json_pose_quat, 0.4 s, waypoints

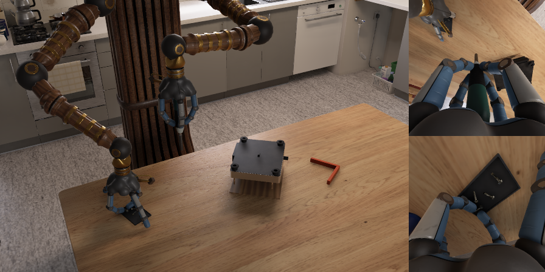R 588 -384 764, 2 -8 -100, 30 -95 9, 10, tips 0 -15 162, 145 0 158, 0 15 162, -145 0 157. L 624 -138 1117, 0 0 -100, -97 23 0, 25, tips 0 22 178, 23 -1 178, 0 -23 178, -22 -1 178. Base. Camera 1850 -609 1832, -78 36 -51, 44 90 -4
{"right": {"position": [0.588, -0.384, 0.764], "rotation": [0.043, 0.988, 0.152, 0.004], "gripper": 0.010, "thumb": [0.000, -0.015, 0.162], "index": [0.145, 0.000, 0.158], "middle": [0.000, 0.015, 0.162], "ring": [-0.145, 0.000, 0.157]}, "left": {"position": [0.624, -0.138, 1.117], "rotation": [0.000, 0.622, -0.783, 0.000], "gripper": 0.025, "thumb": [0.000, 0.022, 0.178], "index": [0.023, -0.001, 0.178], "middle": [0.000, -0.023, 0.178], "ring": [-0.022, -0.001, 0.178]}, "base": [0.000, 0.000, 0.000]}

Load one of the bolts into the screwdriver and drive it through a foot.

{"right": {"position": [0.587, -0.384, 0.762], "gripper": 0.004, "thumb": [0.000, -0.011, 0.163], "index": [0.146, 0.000, 0.158], "middle": [0.000, 0.011, 0.163], "ring": [-0.146, 0.000, 0.157]}, "left": {"gripper": 0.011, "thumb": [0.001, 0.001, 0.165], "index": [-0.011, -0.004, 0.155], "middle": [-0.001, 0.014, 0.152], "ring": [0.013, -0.001, 0.154]}}
